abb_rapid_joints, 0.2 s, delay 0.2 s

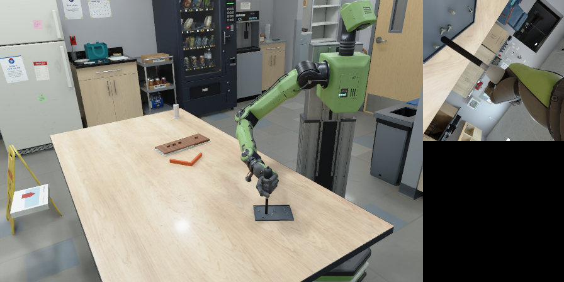R joints -16 51 97 13 -41, 533 -407 147, 93 -37 -5, 37 93 -4, 0, tips 35 64 103, 20 38 68, 5 37 68, -9 33 62. Torso joints 681. Base. Camera 1522 -523 778, -92 -5 -40, -4 100 -4
MoveAbsJ [-16.1,51.4,96.8,12.9,-41.2], vmax, fine, tool0;
g_MoveTo 0.0;
Set_thumb [34.8,63.6,102.5];
Set_index [20.0,37.5,68.1];
Set_middle [5.3,36.5,67.8];
Set_ring [-9.0,33.1,62.3];
Set_torso [680.8];
Set_base [0.0,0.0,0.0];

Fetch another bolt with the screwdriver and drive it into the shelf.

MoveAbsJ [-17.3,51.0,98.3,12.9,-42.0], vmax, fine, tool0;
Set_thumb [34.2,65.0,101.6];
Set_index [20.4,44.5,58.1];
Set_middle [6.3,45.5,57.8];
Set_ring [-11.0,43.1,53.3];
